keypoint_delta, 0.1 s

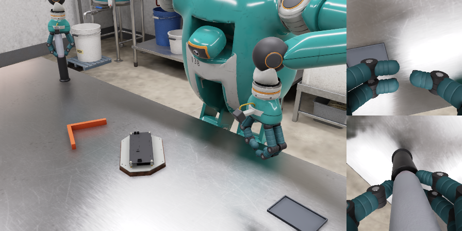R -492 481 1501, -6 100 -1, -97 -7 -23, 21, tips 0 -19 144, 12 21 146, -12 17 146. L 195 466 693, 0 100 0, -47 0 88, 11, tips 0 15 129, 12 -13 131, -12 -13 131. Base. Camera 608, 0 47 88, 100 1 0

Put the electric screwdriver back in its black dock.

R500500499506501501497500499t500500500i500500500m500501500 L500500500t500500500i500500500m500500499
